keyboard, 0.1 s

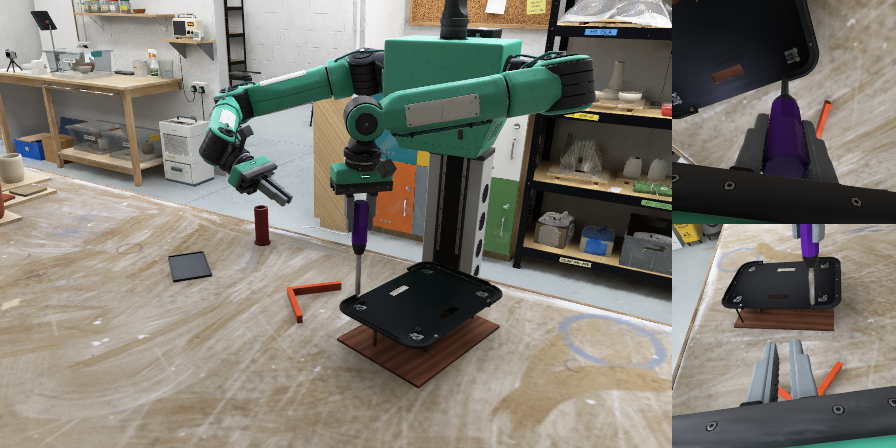R -113 410 1146, 77 45 -46, -51 0 -86, 11. L 49 403 982, -2 100 4, -97 0 -25, 29. Base. Camera 650, 0 38 92, 100 -1 0

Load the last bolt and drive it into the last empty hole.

L> a1 x29
